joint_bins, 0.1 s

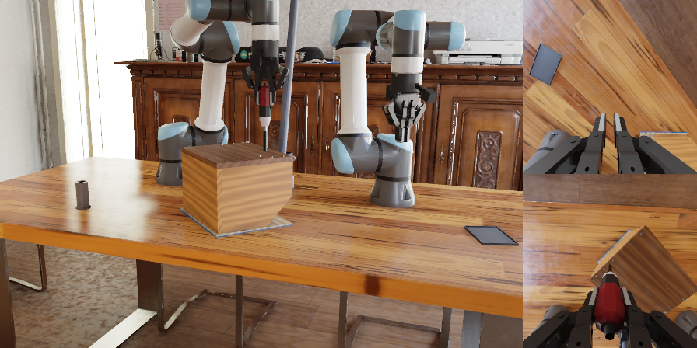R joints 40 23 57 81 90 38, 475 105 381, 0 0 -100, 5 -100 0, 30. L joints -26 -12 107 96 90 22, 482 480 301, 0 0 -100, 75 -67 0, 10. Camera 1868 602 491, -92 -33 -22, -34 94 0

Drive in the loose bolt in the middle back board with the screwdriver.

127 128 129 129 128 127 4 128 128 128 128 128 128 31
